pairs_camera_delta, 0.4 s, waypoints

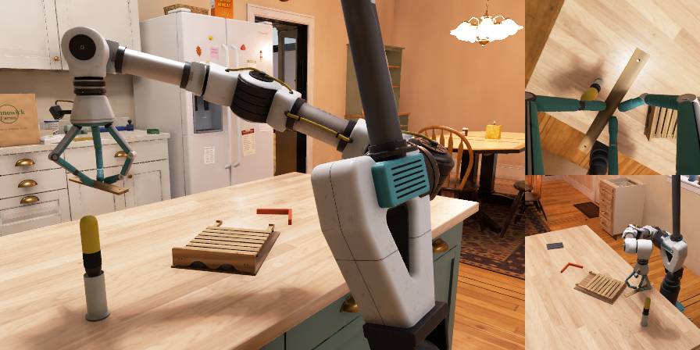R -338 40 847, 2 98 20, 65 -16 74, 22, tips 0 -19 167, 14 9 166, -13 9 166. Base. Camera 446, -1 -98 -20

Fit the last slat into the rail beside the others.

position x=+5 y=-2 z=+3 rotation rx=-0.4 ry=+0.0 rz=+0.2 grip=-15 thumb thumb_x=+0 thumb_y=+3 thumb_z=-1 index index_x=-1 index_y=-3 index_z=-1 middle middle_x=+1 middle_y=-2 middle_z=-1 | base forward=+0 left=-1 turn_left=+0.0
